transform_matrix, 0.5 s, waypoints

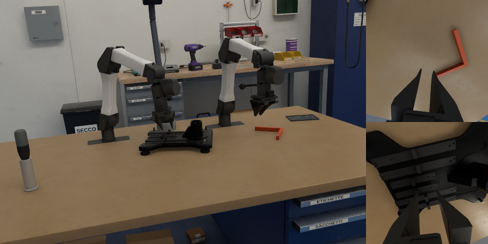R 255 -43 847, 6 10 -99, 33 94 11, 42. L 326 359 875, 1 0 -100, -22 98 0, 24. Camera 1686 -300 1251, -94 22 -26, 24 97 -6
right matrix: -0.940 0.334 0.063 0.255 0.339 0.936 0.095 -0.043 -0.027 0.111 -0.993 0.847; gripper: 0.042
left matrix: -0.976 -0.216 0.007 0.326 -0.216 0.976 0.003 0.359 -0.007 0.002 -1.000 0.875; gripper: 0.024

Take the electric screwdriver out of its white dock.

right matrix: -0.894 0.345 0.286 0.381 0.395 0.908 0.140 -0.122 -0.211 0.238 -0.948 0.866; gripper: 0.055
left matrix: -0.976 -0.216 0.006 0.326 -0.216 0.976 0.003 0.359 -0.007 0.001 -1.000 0.875
